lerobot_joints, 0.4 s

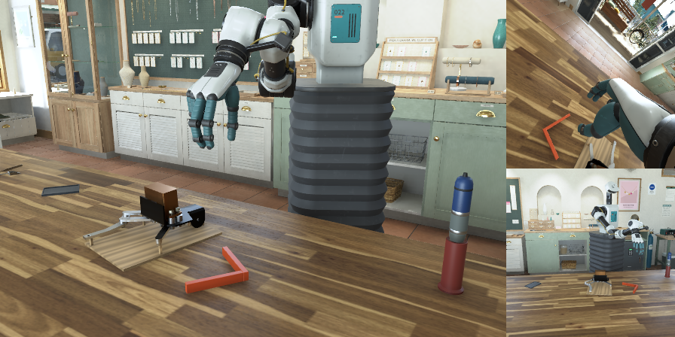R joints 50 3 65 -14 -82 26, 663 -308 308, 0 1 -100, 87 -50 -1, 60, tips 15 10 125, 23 84 125, 6 84 125, -10 40 66, -21 39 60. Torso joints 444. Base. Camera 1468 -199 474, -96 -6 -27, -6 100 0
{"j1.pos": 50.4, "j2.pos": 3.0, "j3.pos": 64.7, "j4.pos": -14.5, "j5.pos": -81.8, "j6.pos": 25.8, "grip.pos": 62, "thumb_x.pos": 15.3, "thumb_y.pos": 9.5, "thumb_z.pos": 124.7, "index_x.pos": 23.4, "index_y.pos": 84.0, "index_z.pos": 125.3, "middle_x.pos": 6.1, "middle_y.pos": 84.2, "middle_z.pos": 125.3, "ring_x.pos": -9.6, "ring_y.pos": 39.8, "ring_z.pos": 65.7, "little_x.pos": -21.0, "little_y.pos": 38.9, "little_z.pos": 59.6, "t1.pos": 444.1, "forward.pos": 0.0, "left.pos": 0.0, "turn_left.pos": 0.0}

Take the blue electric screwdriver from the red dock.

{"j1.pos": 50.3, "j2.pos": 2.7, "j3.pos": 65.2, "j4.pos": -14.8, "j5.pos": -82.1, "j6.pos": 25.8, "grip.pos": 62, "thumb_x.pos": 15.3, "thumb_y.pos": 9.4, "thumb_z.pos": 124.7, "index_x.pos": 23.4, "index_y.pos": 84.2, "index_z.pos": 125.3, "middle_x.pos": 6.1, "middle_y.pos": 84.4, "middle_z.pos": 125.3, "ring_x.pos": -9.6, "ring_y.pos": 39.9, "ring_z.pos": 65.4, "little_x.pos": -20.8, "little_y.pos": 39.0, "little_z.pos": 59.5, "t1.pos": 444.1, "forward.pos": -18.0, "left.pos": 26.4, "turn_left.pos": 8.5}
